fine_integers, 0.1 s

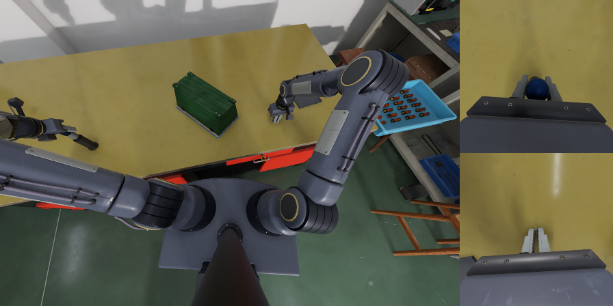R 530 -220 772, 0 0 -100, -26 96 0, 8. L 340 715 901, 44 17 -88, 35 -94 -1, 35. Base. Camera 31 5 1469, 39 2 -92, 5 -100 0
53016,-21968,77203,4170,-31129,25,802,33985,71515,90106,-29097,-5148,-7257,3541,0,0,0

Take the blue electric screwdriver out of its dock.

53002,-21995,77150,4171,-31122,36,2,33992,71476,90080,-29138,-5151,-7274,0,-1,-3,0
